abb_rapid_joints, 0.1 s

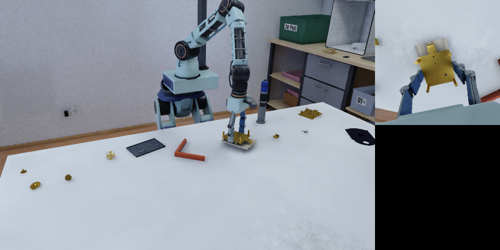R joints -29 48 -34 98 36 45 126, 545 40 50, 0 0 -100, 53 -85 0, 87. Torso joints 320. Base. Camera 1584 -582 663, -85 32 -43, 35 94 -1
MoveAbsJ [-29.1,47.7,-34.0,98.2,35.5,45.3,125.9], vmax, fine, tool0;
g_MoveTo 86.9;
Set_torso [320.0];
Set_base [0.0,0.0,0.0];

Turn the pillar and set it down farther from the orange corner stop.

MoveAbsJ [-28.9,48.9,-33.8,97.8,36.5,44.8,127.3], vmax, fine, tool0;
g_MoveTo 74.0;
Set_base [0.0,-0.1,0.0];
